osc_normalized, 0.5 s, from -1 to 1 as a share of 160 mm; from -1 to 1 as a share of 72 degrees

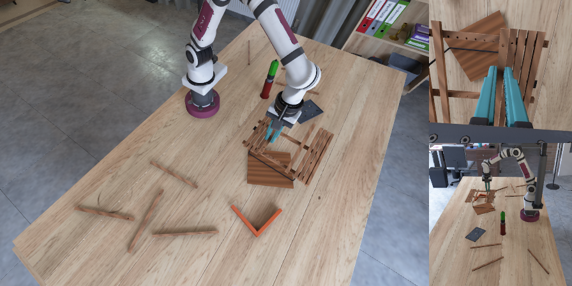R 377 -116 196, 0 -7 -100, -100 2 0, 10. Camera 410 -489 725, -28 41 -87, 82 57 0

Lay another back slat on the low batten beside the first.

[0.003, -0.004, -0.044, 0.000, 0.000, 0.000, 0.82]
